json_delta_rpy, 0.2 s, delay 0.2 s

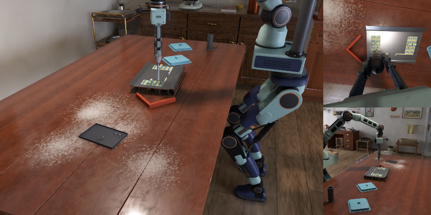R 508 336 196, 1 0 -100, 39 -92 0, 36. Base. Camera 100 1425 554, 29 -82 -49, -94 -34 0

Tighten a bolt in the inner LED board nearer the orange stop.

{"arm": {"position": {"x": -2.5, "y": 14.0, "z": -2.9}, "rotation": {"roll": -6.0, "pitch": 0.2, "yaw": 0.0}, "grip": 0.00}}
